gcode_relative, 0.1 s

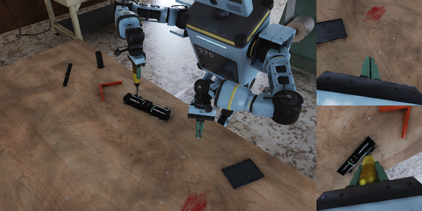R 465 -215 183, 0 0 -100, -34 -94 0, 35. L 497 207 91, 45 32 -83, 57 -82 0, 2. Base. Camera 1092 535 879, -53 -50 -68, -70 72 1

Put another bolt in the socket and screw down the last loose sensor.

T1 G91 G1 X0.0 Y0.0 Z0.0 A0.0 B0.0 C0.0 S25.1
T2 G91 G1 X2.2 Y-12.4 Z1.1 A1.6 B-3.3 C-7.6 S0.0
